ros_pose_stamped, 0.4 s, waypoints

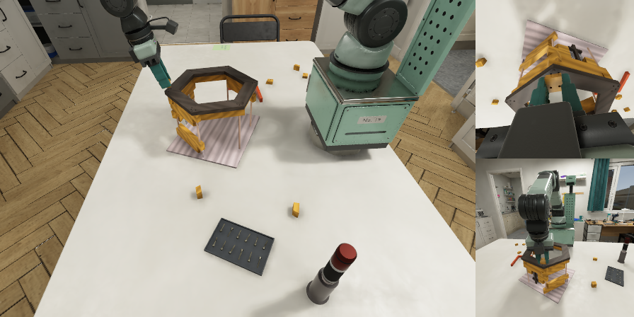R 567 -37 225, -25 -3 -97, 13 -99 -1, 24. Camera 395 648 584, -4 -70 -72, -100 7 -1
pose: {position: {x: 0.5666, y: -0.0368, z: 0.2248}, orientation: {x: 0.990, y: 0.065, z: -0.126, w: 0.005}}
gripper: {position: 0.0236}

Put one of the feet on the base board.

pose: {position: {x: 0.5666, y: -0.0368, z: 0.2158}, orientation: {x: 0.990, y: 0.065, z: -0.125, w: 0.005}}
gripper: {position: 0.0004}
